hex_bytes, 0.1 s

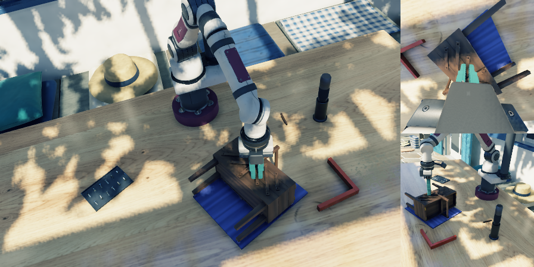R 37 810 559, 0 100 1, -100 0 6, 7. Camera 947, -11 74 66, 99 14 0

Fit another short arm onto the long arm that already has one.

7FE7FF809800800800FF1
